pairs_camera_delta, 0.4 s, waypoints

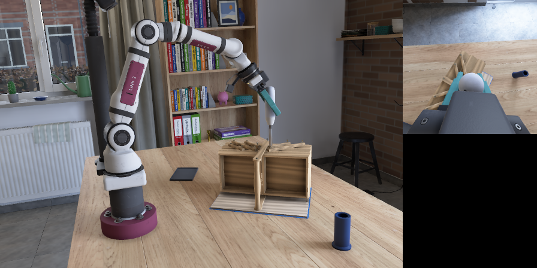R 243 -78 1175, 59 77 24, 9 23 -97, 34. Camera 523, -6 -97 -23

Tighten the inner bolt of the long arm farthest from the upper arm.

position x=+0 y=+5 z=+1 rotation rx=+0.1 ry=+0.0 rz=+0.0 grip=-33
